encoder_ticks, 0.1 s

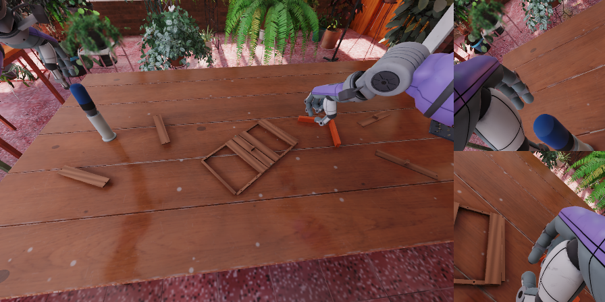R joints 119 68 -94 103 70 -50 29, 571 -297 134, 0 0 -100, 98 21 0, 5, tips 17 33 107, 18 61 108, 7 44 74, -10 40 66. L joints 102 39 -33 62 38 -84 18, 690 393 233, 0 1 -100, -96 -28 0, 57, tips 15 -11 124, 21 -83 125, 4 -83 125, -12 -84 122. Torso joints 365. Base. Head -5 50. Camera 182 -6 480, 64 -5 -77, -8 -100 0
3401,2825,974,3216,2850,1475,2382,5,17,33,107,18,61,108,7,44,74,-10,40,66,3204,2490,1676,2753,2484,1091,2256,57,15,-11,124,21,-83,125,4,-83,125,-12,-84,122,365,0,0,2048,1993,2617

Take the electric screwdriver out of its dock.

3401,2825,974,3216,2849,1475,2383,5,17,33,107,18,61,108,7,44,74,-10,40,66,3184,2479,1667,2737,2474,1105,2255,56,15,-12,124,21,-82,125,4,-82,125,-12,-82,122,365,0,0,2048,1992,2617
